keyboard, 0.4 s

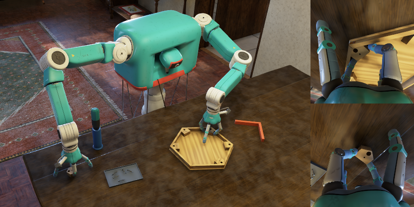R -308 1085 1008, 0 100 -1, -38 1 92, 31, tips 0 -22 122, 76 0 122, 0 22 122, -75 0 122. L 311 1078 1281, 0 100 0, 91 0 -42, 42, tips 0 27 123, 88 0 116, 0 -28 123, -84 0 118. Base. Camera 1104, 2 58 81, 100 -4 0

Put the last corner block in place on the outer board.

R> x15 L> a1 r19 s3 z6 thumb 0 1 0 index 2 0 -3 middle 0 -1 0 ring -6 0 -5
